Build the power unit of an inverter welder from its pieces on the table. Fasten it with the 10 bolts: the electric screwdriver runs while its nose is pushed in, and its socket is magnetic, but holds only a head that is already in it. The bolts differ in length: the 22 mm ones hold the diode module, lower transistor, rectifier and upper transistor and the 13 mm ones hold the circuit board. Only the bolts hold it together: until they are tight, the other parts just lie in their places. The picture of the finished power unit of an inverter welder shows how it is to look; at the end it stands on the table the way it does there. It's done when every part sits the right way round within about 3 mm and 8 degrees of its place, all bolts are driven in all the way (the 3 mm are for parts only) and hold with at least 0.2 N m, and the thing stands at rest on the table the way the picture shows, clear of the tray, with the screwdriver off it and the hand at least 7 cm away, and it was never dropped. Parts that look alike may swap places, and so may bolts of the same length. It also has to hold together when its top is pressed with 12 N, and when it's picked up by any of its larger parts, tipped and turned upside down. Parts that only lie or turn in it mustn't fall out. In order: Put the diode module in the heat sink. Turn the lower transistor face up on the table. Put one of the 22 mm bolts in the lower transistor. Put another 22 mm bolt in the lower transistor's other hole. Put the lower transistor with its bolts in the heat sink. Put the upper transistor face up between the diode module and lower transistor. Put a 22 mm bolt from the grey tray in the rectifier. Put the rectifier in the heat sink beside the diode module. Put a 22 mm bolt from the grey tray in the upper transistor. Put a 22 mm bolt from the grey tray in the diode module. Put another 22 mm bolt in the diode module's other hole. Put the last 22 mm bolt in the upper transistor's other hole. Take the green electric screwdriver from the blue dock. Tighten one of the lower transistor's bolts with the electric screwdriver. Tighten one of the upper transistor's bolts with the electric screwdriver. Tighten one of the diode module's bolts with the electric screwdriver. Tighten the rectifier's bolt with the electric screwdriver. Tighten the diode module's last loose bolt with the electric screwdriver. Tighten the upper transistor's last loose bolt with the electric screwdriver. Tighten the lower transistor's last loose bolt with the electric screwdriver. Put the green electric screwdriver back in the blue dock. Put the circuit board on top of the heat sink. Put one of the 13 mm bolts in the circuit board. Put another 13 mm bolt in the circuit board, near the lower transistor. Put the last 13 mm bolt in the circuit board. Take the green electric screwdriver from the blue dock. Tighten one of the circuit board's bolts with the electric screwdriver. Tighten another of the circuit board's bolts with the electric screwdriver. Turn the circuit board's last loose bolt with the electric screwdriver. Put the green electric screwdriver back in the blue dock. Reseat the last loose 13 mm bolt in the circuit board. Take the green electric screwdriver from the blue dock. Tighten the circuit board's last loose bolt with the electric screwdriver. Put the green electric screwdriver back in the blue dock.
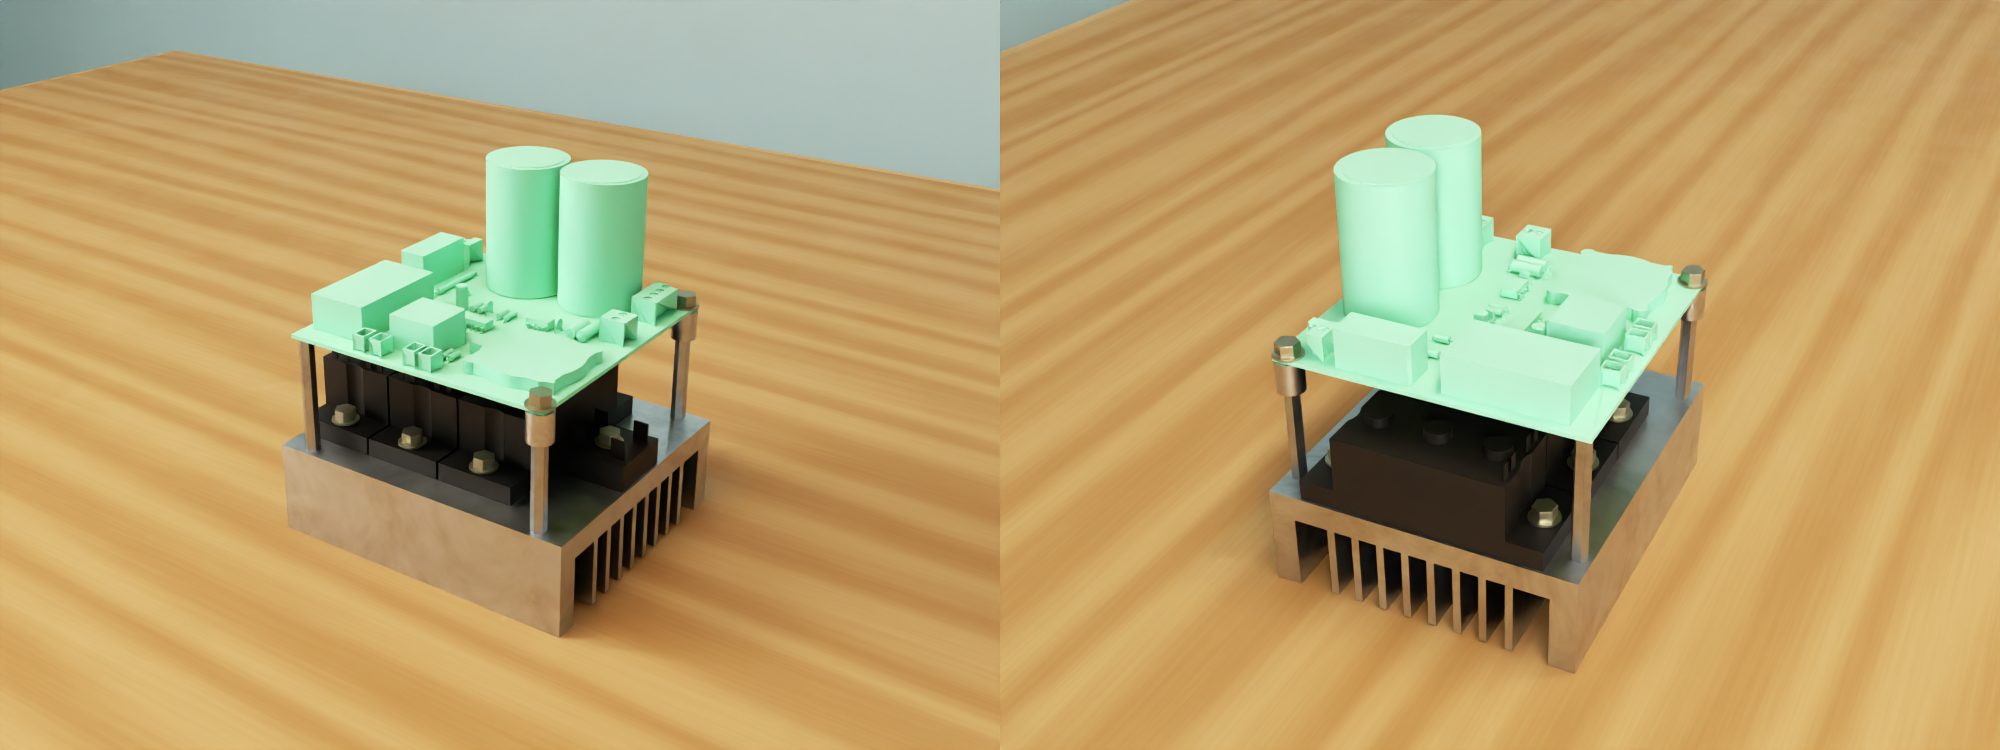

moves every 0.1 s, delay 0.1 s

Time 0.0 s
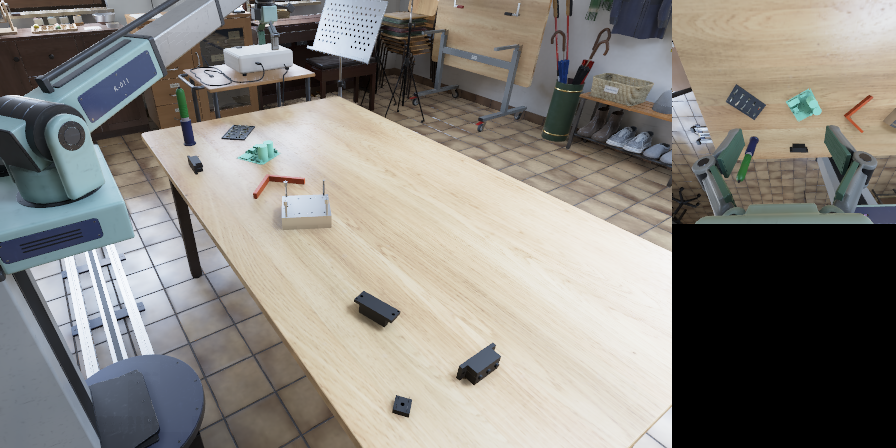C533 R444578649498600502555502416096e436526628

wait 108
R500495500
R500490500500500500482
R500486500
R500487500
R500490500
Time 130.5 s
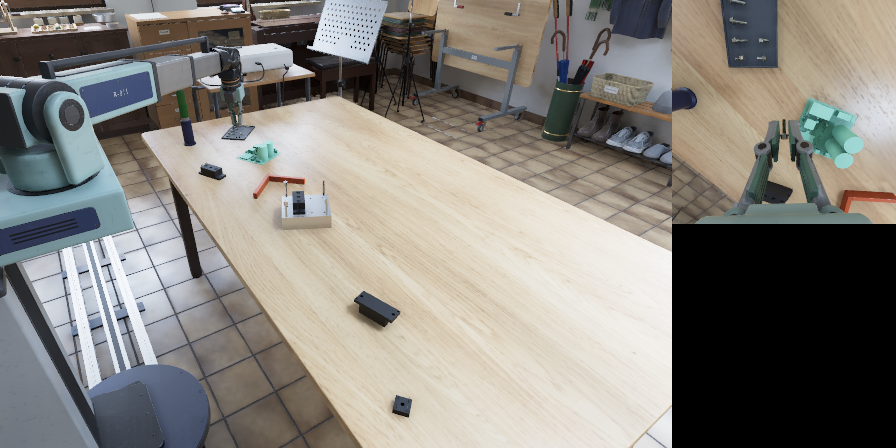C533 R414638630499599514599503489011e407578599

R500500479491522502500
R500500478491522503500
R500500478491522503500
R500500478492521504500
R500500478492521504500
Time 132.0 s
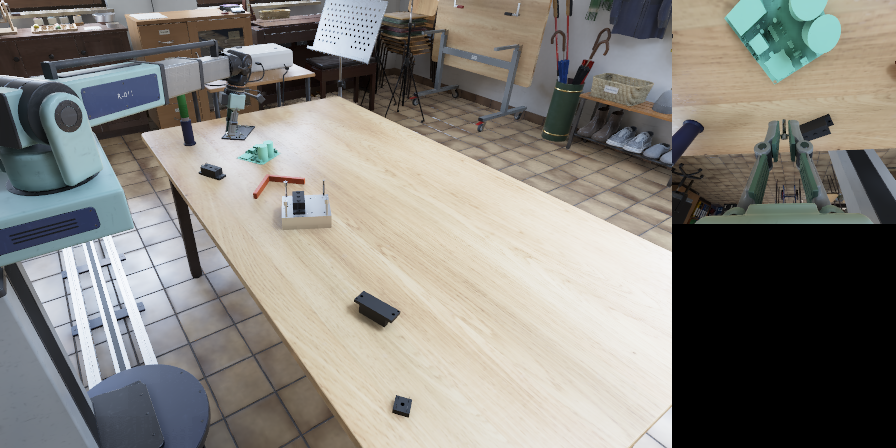C533 R412637604476597491548504412011e417579588

R498500479497521508500
R499500479497522509500
R500500478498522509500
R500501478498521509500
R500501478499521509500
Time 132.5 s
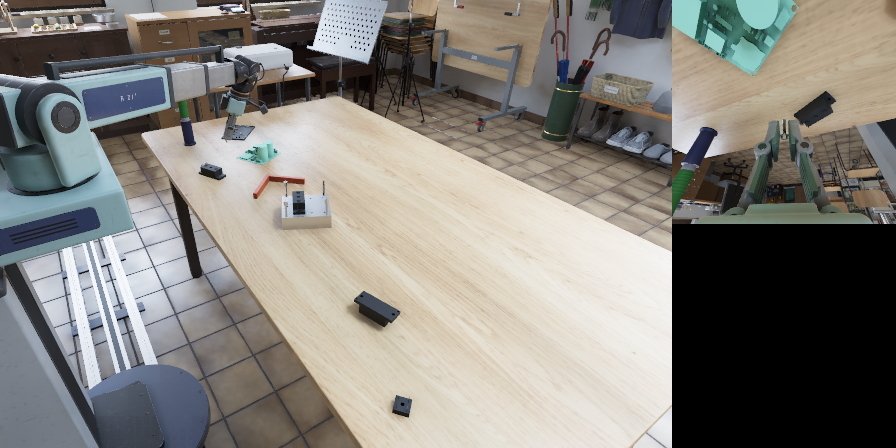C533 R411637596463593497518504402011e423580577

R500503478499521509500
R500504477500522509500
R499506475500521509500
R499508474501521508500
R499511472502521508500
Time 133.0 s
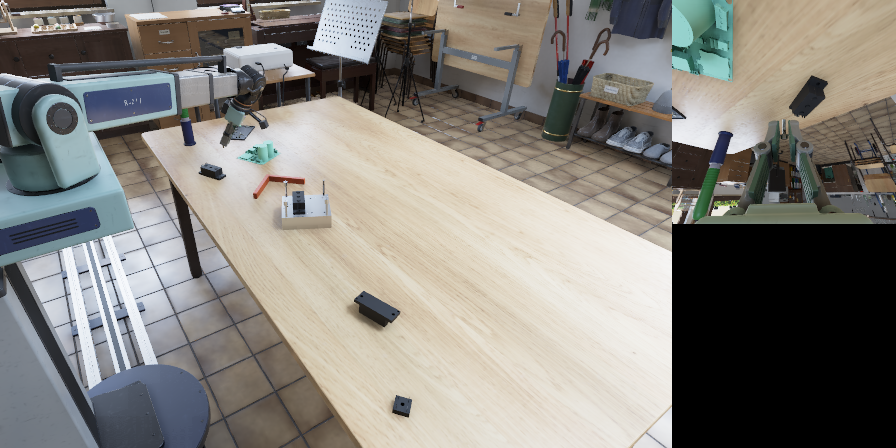C533 R411638586452587510486504401011e428584562

R499514471503522508500
R500516470503522508500
R501519470503521508500
R502524474503517506500
R501528479502513504500
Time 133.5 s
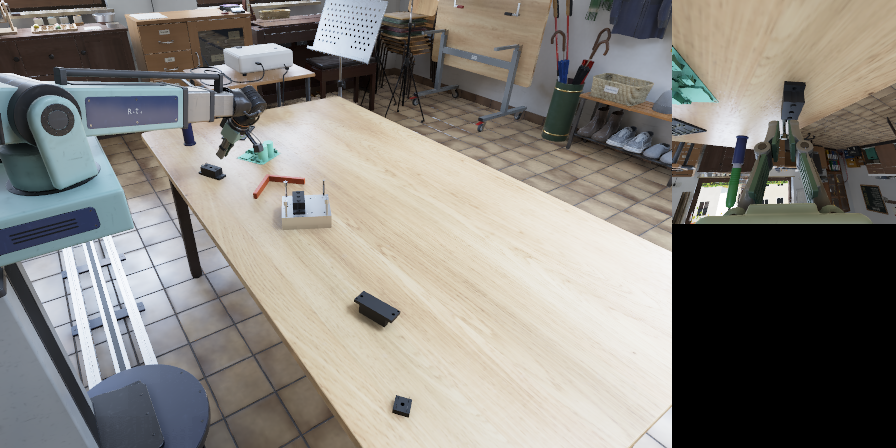C533 R411645575448580529456504410011e429592540

R501528487501507502500
R500524494
R501515498
hold
R500502500500500500500
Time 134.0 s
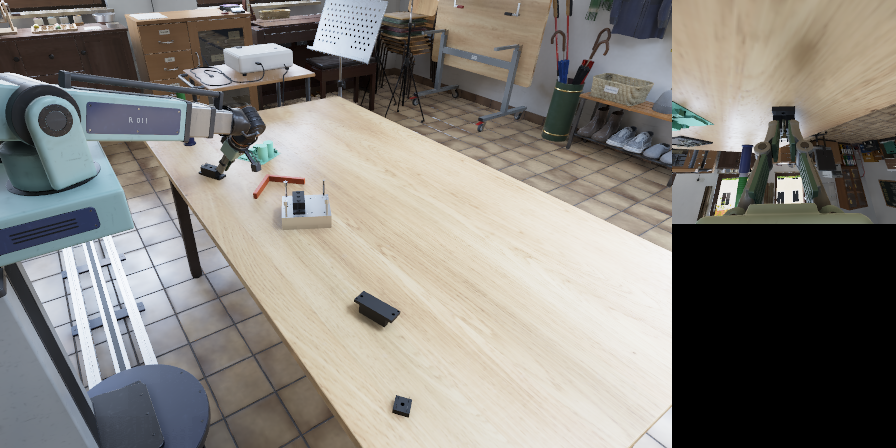C533 R411654570448578535448504414011e429601531

R500500500
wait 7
R499501500
R498502501
R497504502501500500500
R497505502
R498505502
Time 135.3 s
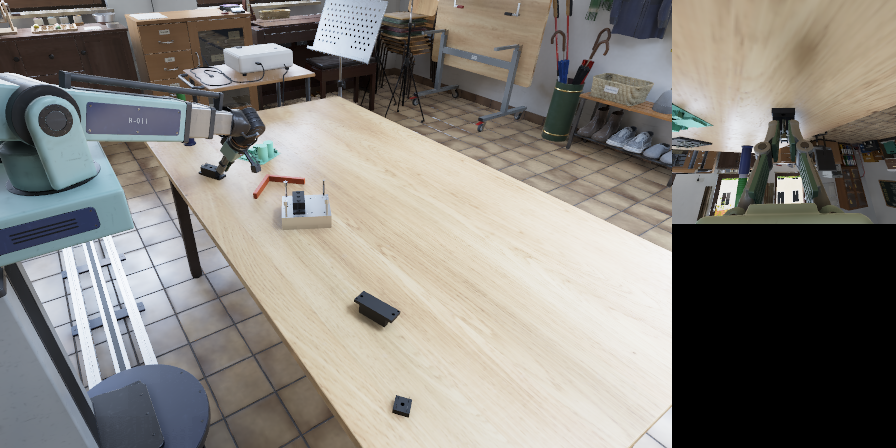C533 R410655571448578535448504414011e429602532

R499506501
R499506501
R500506500
R500506500
R500506500
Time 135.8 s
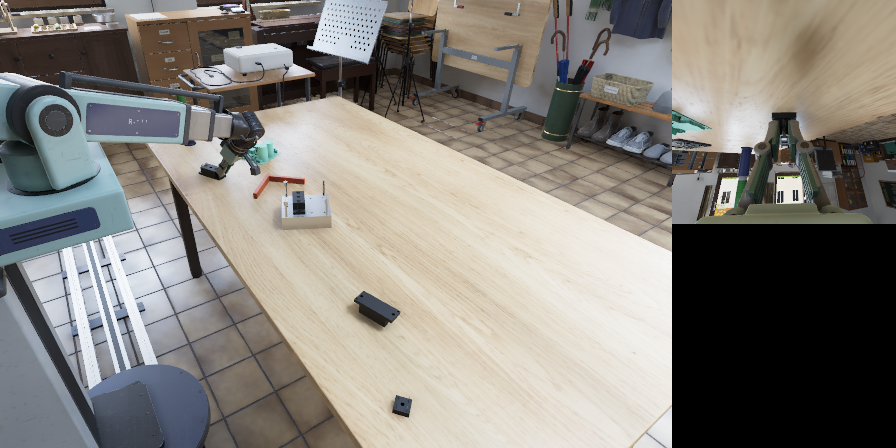C533 R410657571448578536448505414011e428604532

R500506500
R500504500
R500503500
R500500500
hold
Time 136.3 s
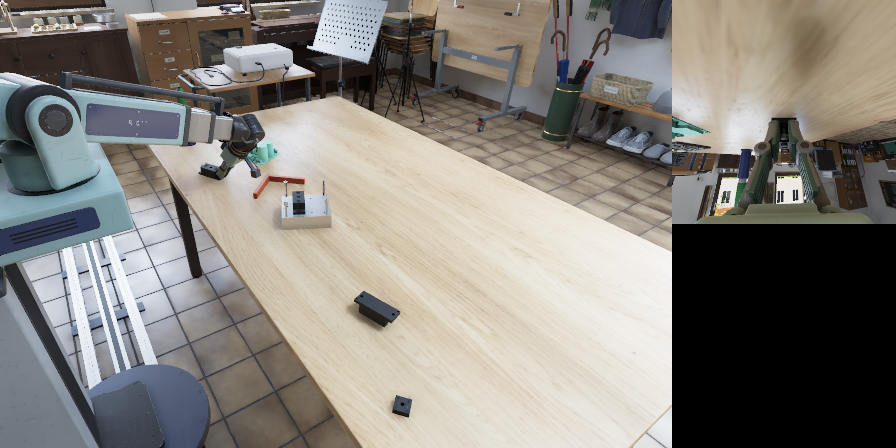C533 R410659571448578536448505415011e429606532

hold
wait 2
R500500500500500500514
R500500500500500500504
hold
hold
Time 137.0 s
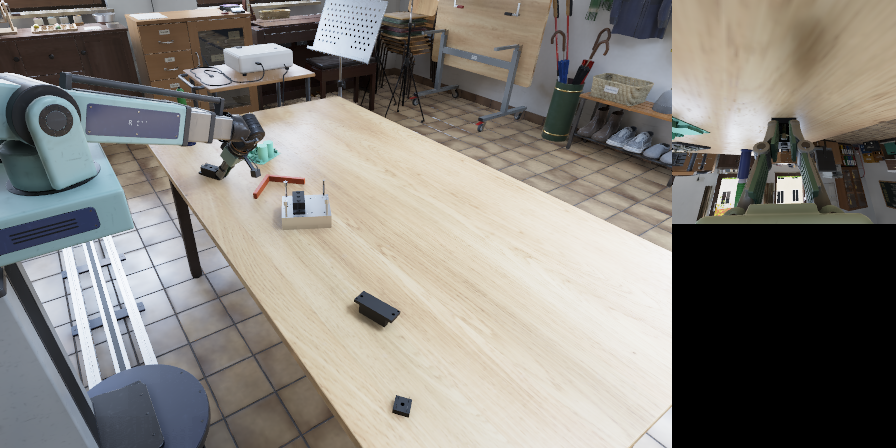C533 R410659571448578536448505414023e428606532

hold
hold
hold
hold
hold
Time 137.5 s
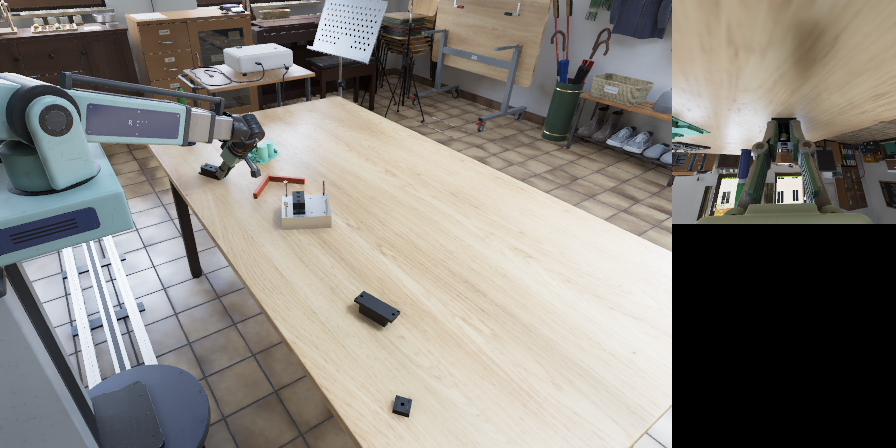C533 R410659571448578536448505414015e428606532

hold
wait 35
R504492498
R507482495
R504471497497500496500
R496466501494500491500
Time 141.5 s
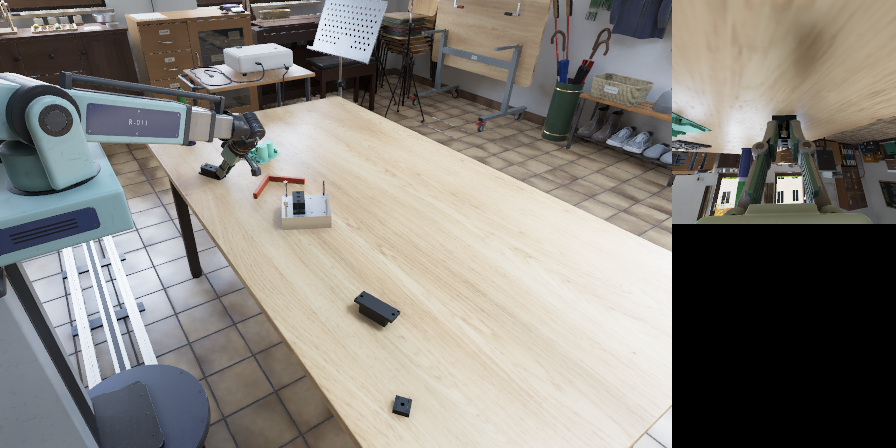C533 R411657571448578536448505414015e429604531

R489471507491500485500
R485480509489501482533
R485490510488501481500
R485495510488501481500
R485498510488500481500
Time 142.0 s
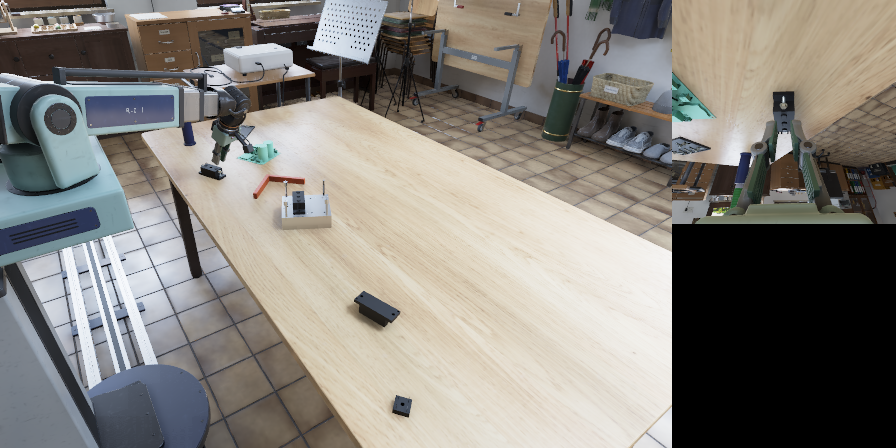C533 R407647573465590525449504414027e418589537

R484499510488500481500
R484500510488500481500
R483500510489501482500
R486504508491501485500
R489507506494500490500
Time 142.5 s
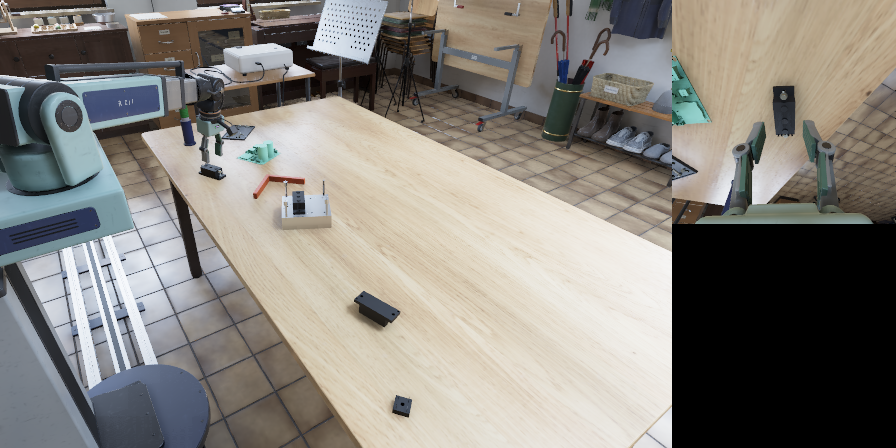C533 R401647577491599508449502414048e401585549

R494507503496500494500
hold
hold
hold
hold
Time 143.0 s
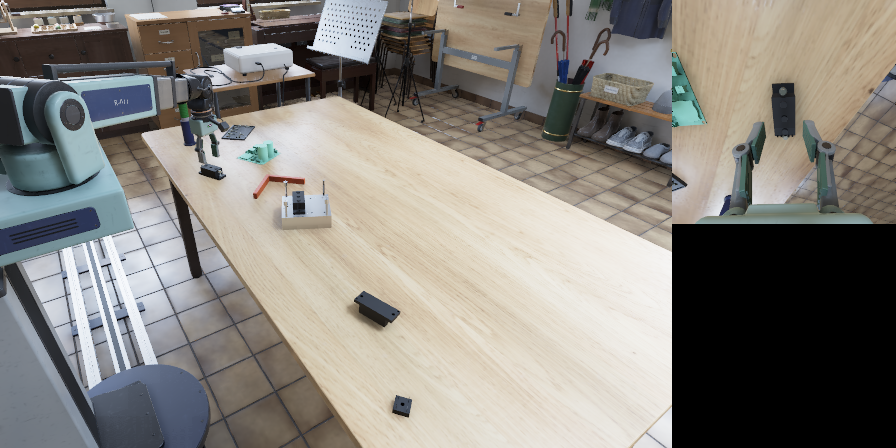C533 R398649578501600502449502414048e394586554

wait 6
R500503500
R501510500
R501518500
R501523500
R500524500
R500523500
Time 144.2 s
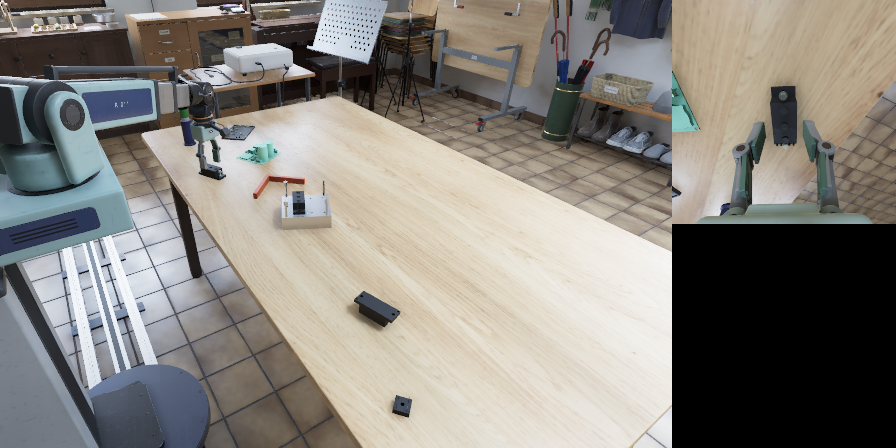C533 R398655578501600502449502414048e394590554

R500518500
hold
hold
hold
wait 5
R500500500500500500460
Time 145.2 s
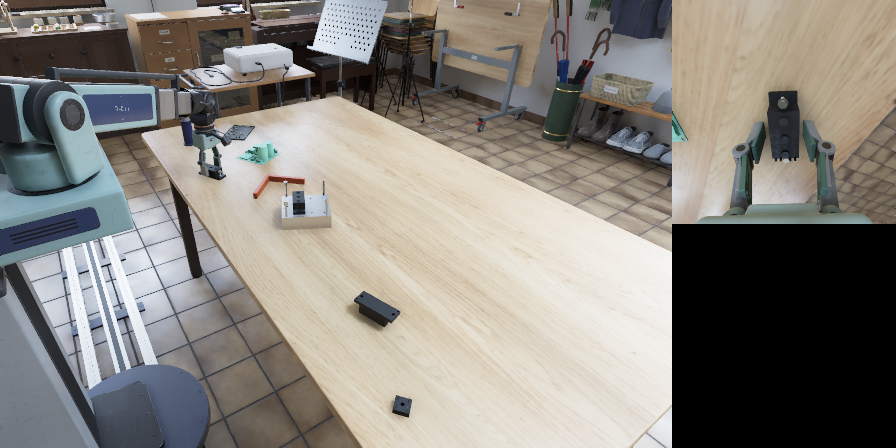C533 R398660578501600502449502414048e394596554

R500500500500500500460
R500500500500500500460
R500501500500500500490
R500501500500500500490
R500501500500500500490
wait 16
R500500500
R500490500
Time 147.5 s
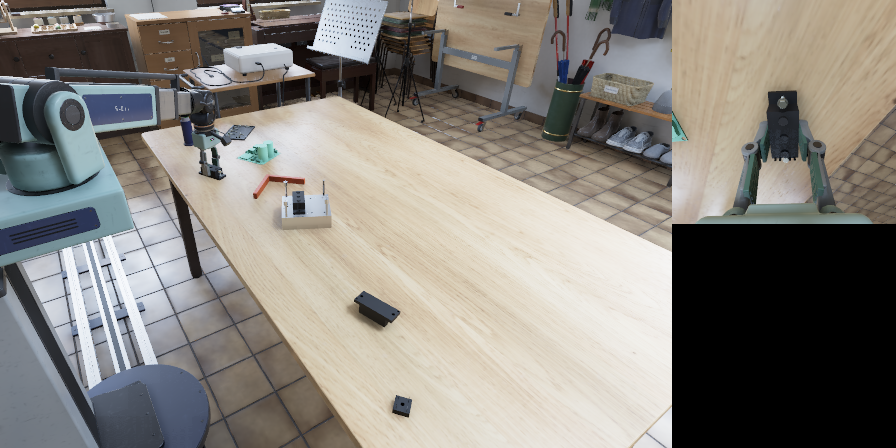C533 R398660578501600502449502414033e394596554

R501478499
R508464494500502500500
R517455488500504500500
R525451483500505500500
R529450479500506500500
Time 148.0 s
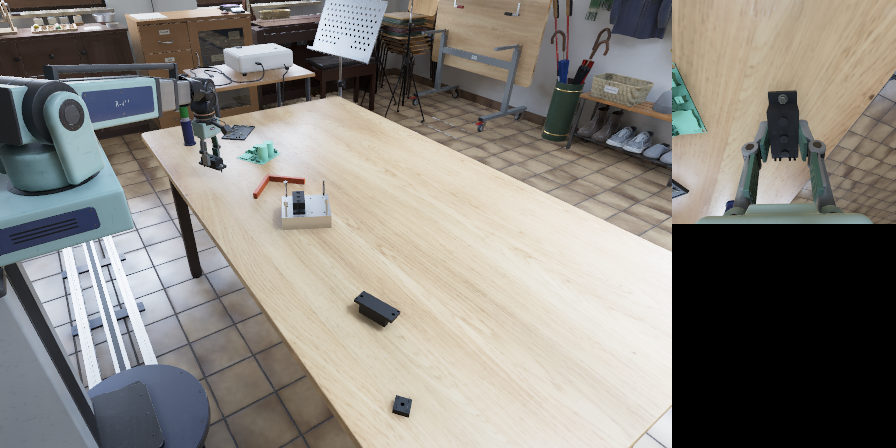C533 R402648576501600502447502415033e396587553

R534454477500508500500
R539459474500510500500
R544466471500512500500
R548473469500513500500
R550480468500514499500
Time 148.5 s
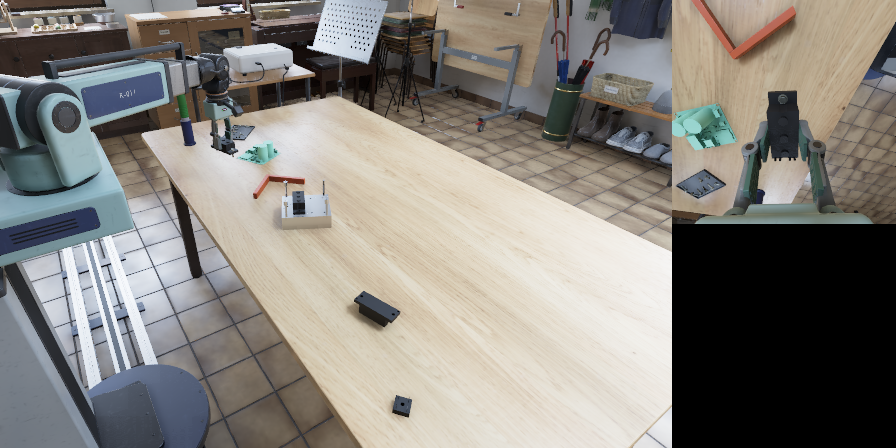C533 R417630566500600502436502423033e408572543

R552486468499515499500
R552490468499516499500
R553492468500516500500
R553496467500516500500
R553499466500517500500
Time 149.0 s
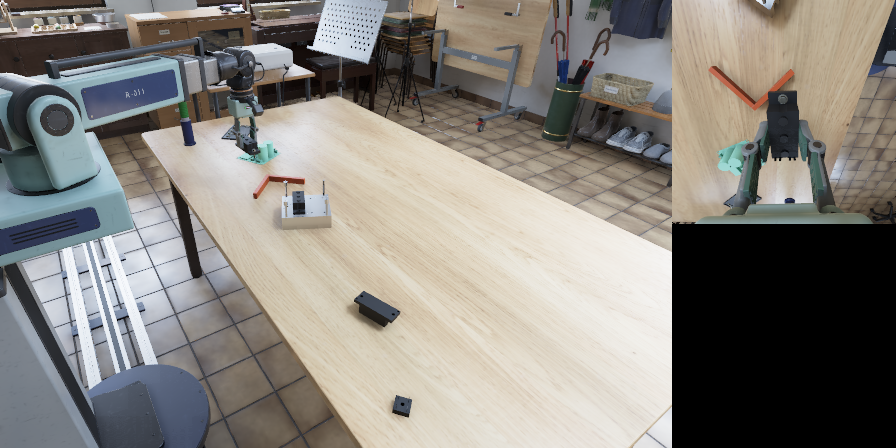C533 R439625552501600502421502439033e425566531

R553501465499517499500
R553502464499517499500
R554503464500516499500
R554505463500516499500
R554506463500516499500
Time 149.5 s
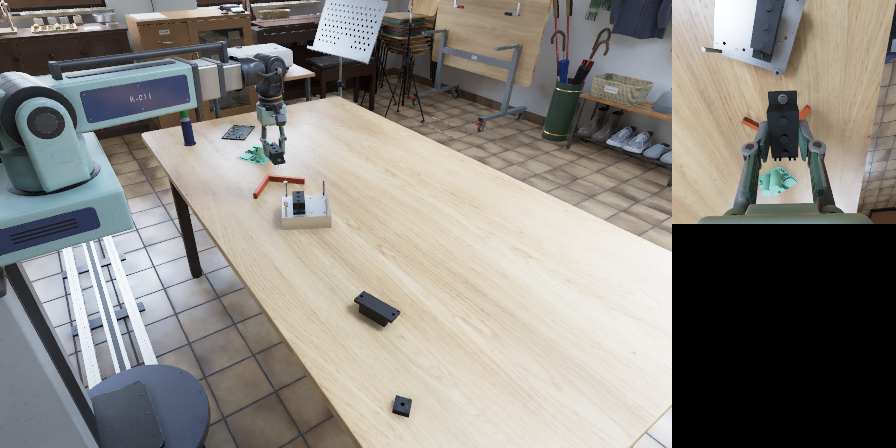C533 R462626537501600502408502460033e443567519

R554506464499515500500
R553507465499515500500
R551508465500514500500
R549510466500512499500
R546511468500510499500
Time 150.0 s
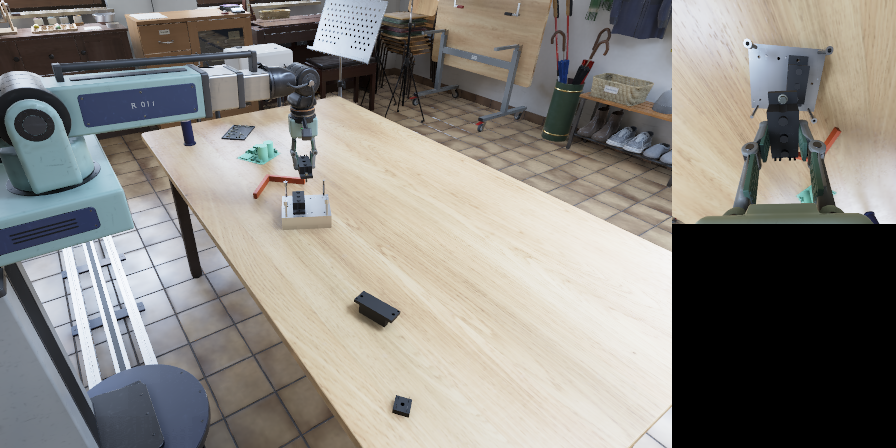C533 R484629522501600502402502481033e463569507

R535514476499508499500
R523516486
R510513494
R504507498
hold
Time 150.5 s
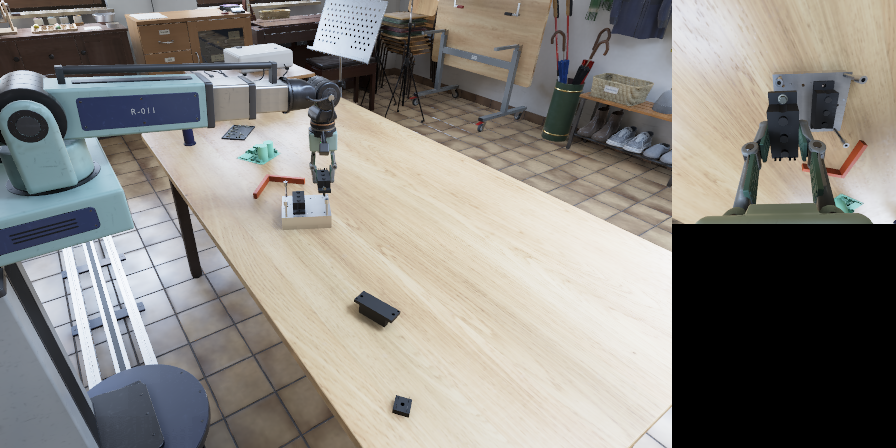C533 R496634514502600501401502489033e474574500

hold
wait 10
R499505501501501501500
R499511502
R499518502501501501500
R500522501
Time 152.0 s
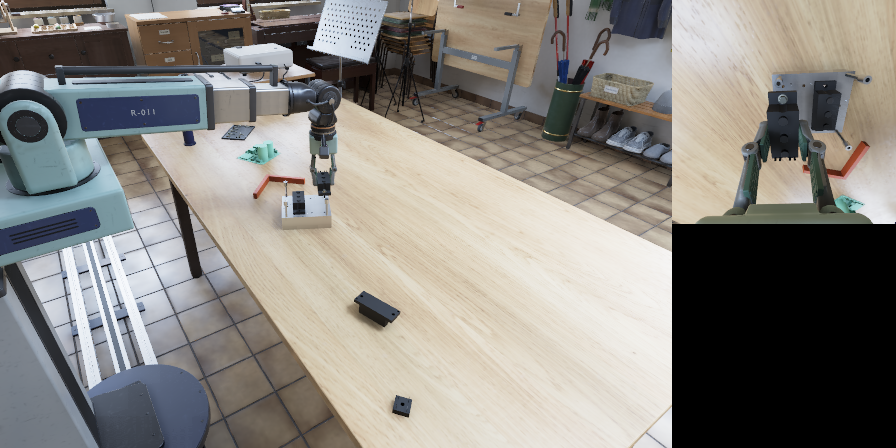C533 R496637514502600501401502490033e475576500

R500521500
R500519500
R500512500
R500506500
hold
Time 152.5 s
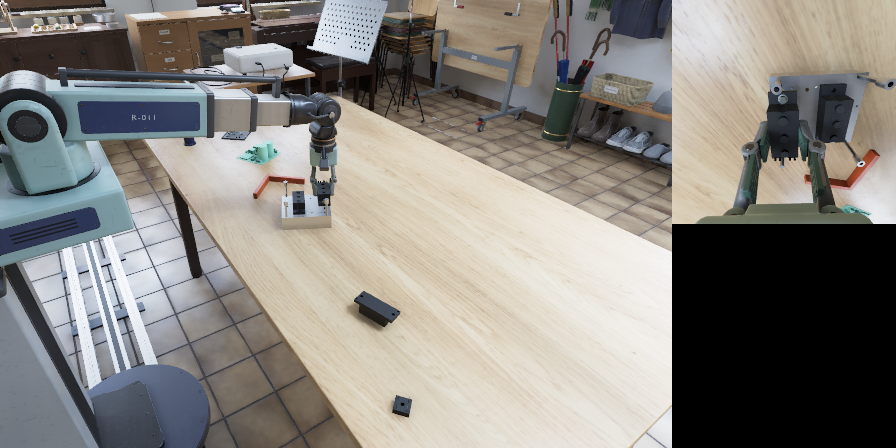C533 R495645515501600502400501490033e475582500

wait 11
R500500500
R500501500499500500500
R500503500
R500504500
R500506500499500500500
R500506500
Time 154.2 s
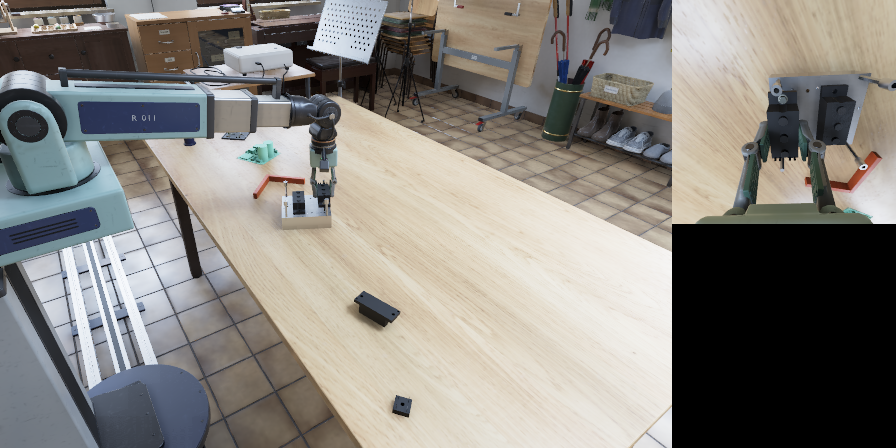C533 R495646515501600501400501490033e475584501

R500506500
R500505500
R500505500
R500504500
R500504500
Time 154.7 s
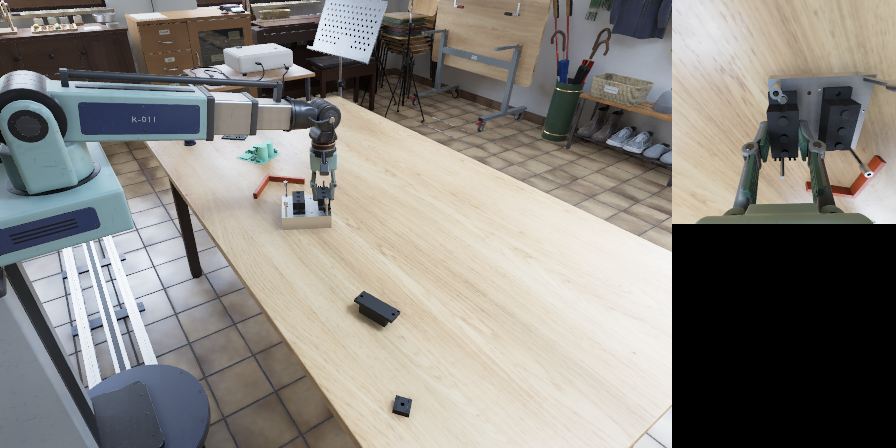C533 R495648515501600500400501490033e475586501

R500504500
R500504500
R500504500
R500504500
R500505500
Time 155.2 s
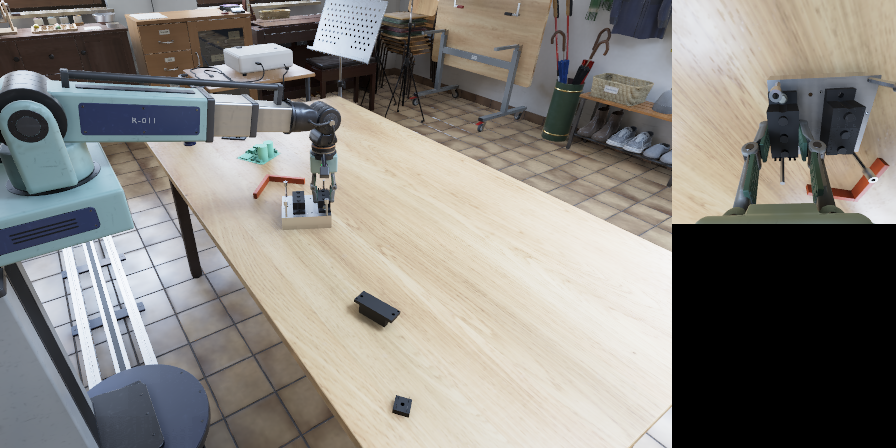C533 R496650515501600500400501490033e475587501

R500505500
R500500500
hold
hold
hold
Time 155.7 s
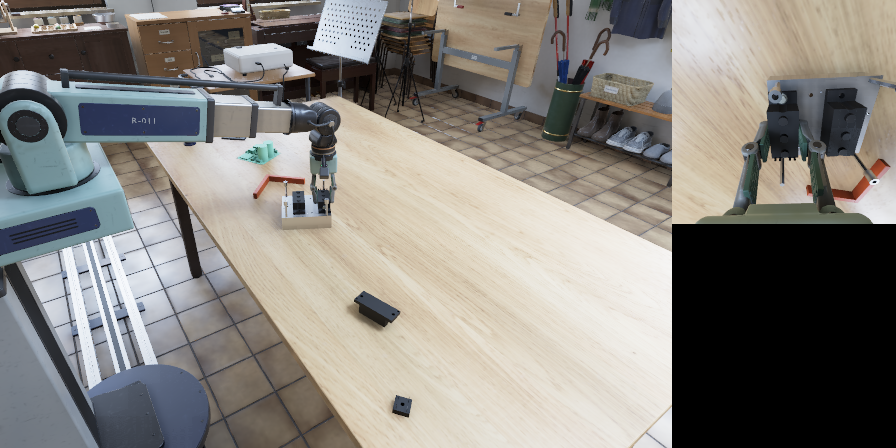C533 R495650515502600500400502490033e475587501

hold
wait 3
R500500500500500500514
R500500500500500500511
hold
hold
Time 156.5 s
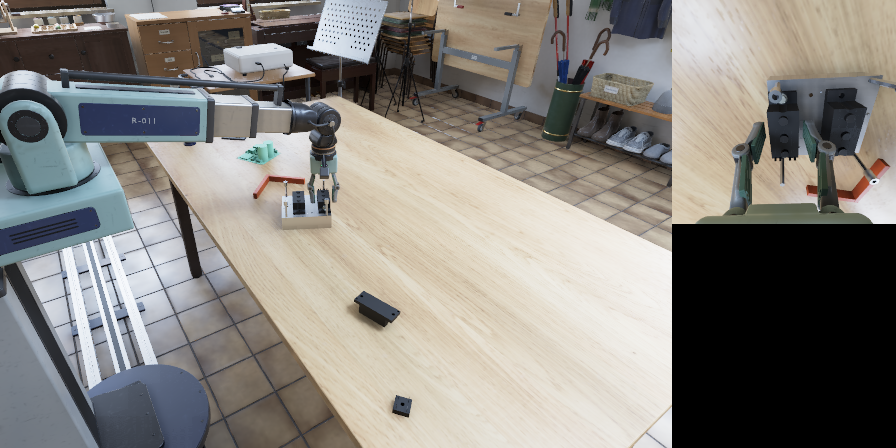C533 R496650515501600500400501490045e475588501

hold
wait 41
R500498500
R501489501
R501477501
R501464498
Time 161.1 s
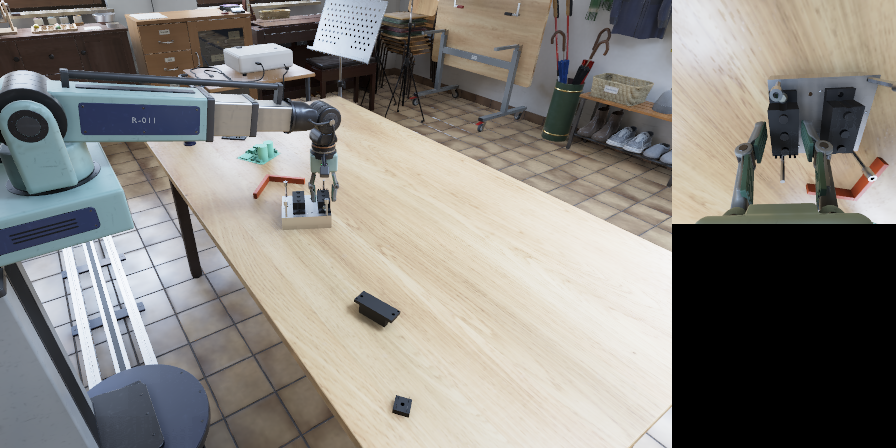C533 R496648515501600500400501490044e475587501

R501457492501501500500
R503456480502503500500
R505458468504505500500
R507464457506507500500
R508470450508509500534
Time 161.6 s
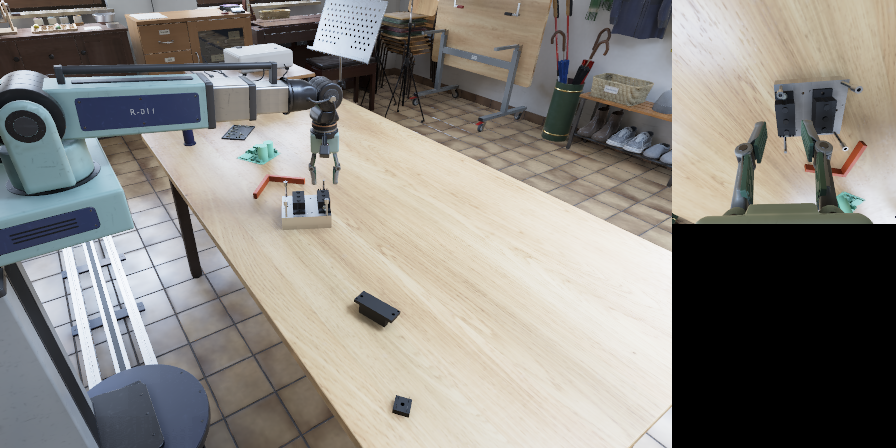C533 R497631508502600503400502494044e475573496

R510478445510511500500
R513483442511512500500
R515489441512513499500
R515492441513514499500
R514495441513515498500
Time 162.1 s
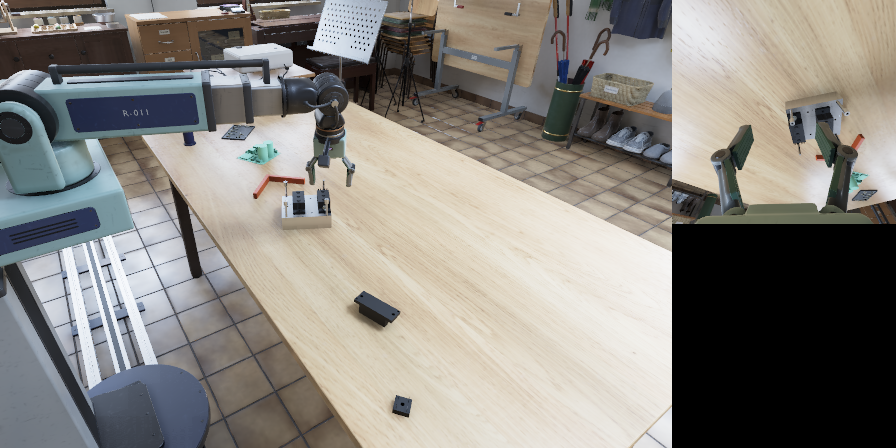C533 R502623485504598518401502511078e477565470

R514496440513515497500
R514497441512515496500
R514497441512515496500
R514500441512515496500
R513503441512515495500
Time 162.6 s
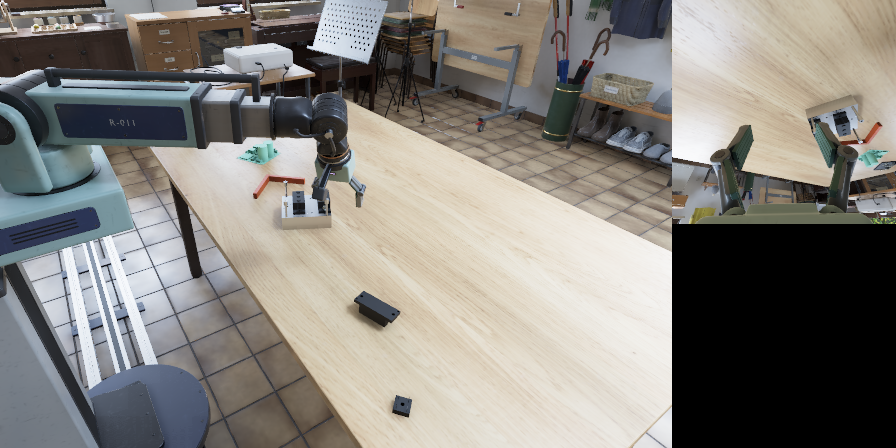C533 R508621460514593535405502533078e476566441

R513505440512515494500
R512506439512515494500
R512508438511514494500
R512513438510514494500
R511521440509513494500
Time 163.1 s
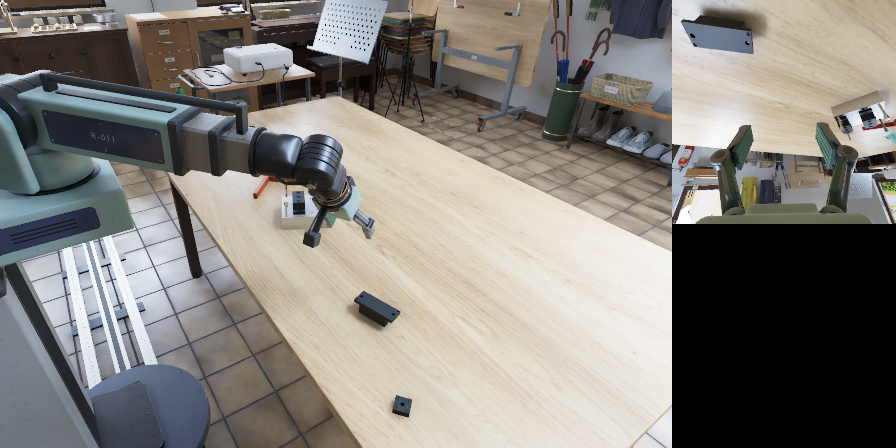C533 R513623434530584546415502552078e473572415

R510531444508512494500
R509539452506509495500
R509545460504507496500
R507548467503505497500
R505547472502505498500
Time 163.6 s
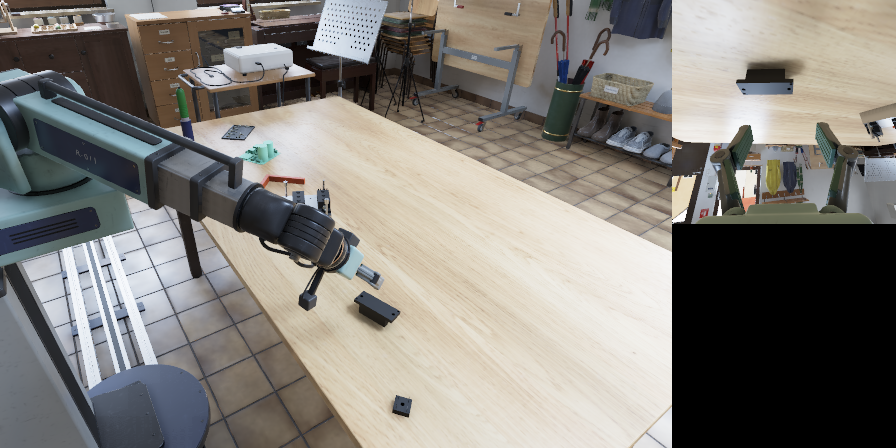C533 R517637413543576549423502564078e471586394

R503540480
R502530487501502499500
R501518494
hold
hold
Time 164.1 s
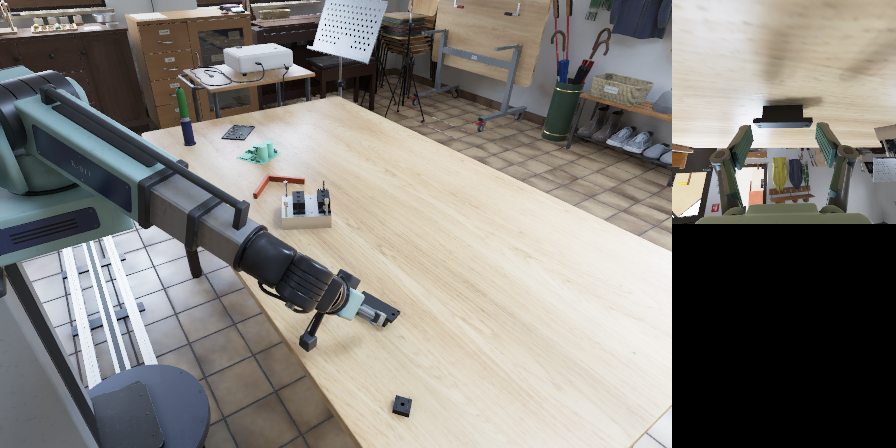C533 R519651406546574549425502567078e471601387

R500501500
hold
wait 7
R502504501501499499500
R504510501502497499500
R505516503502497498500
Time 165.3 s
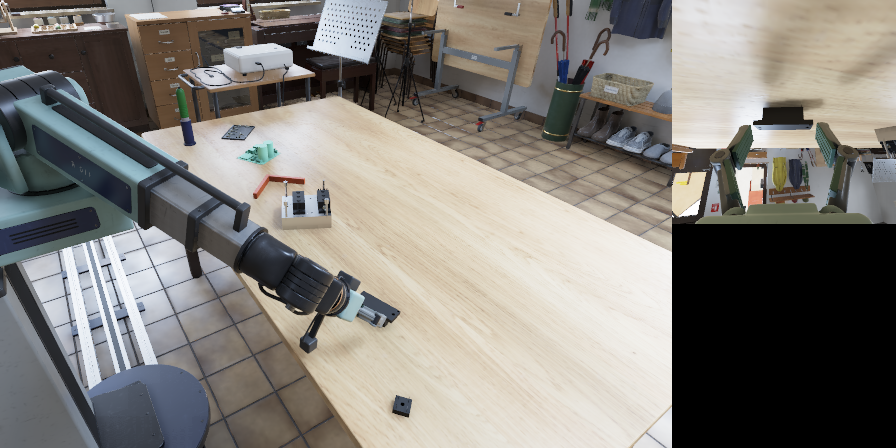C533 R519652406546573550425502566078e471601387

R506520505502497498500
R506519506502498498500
R505517505502499499500
R503511503
hold
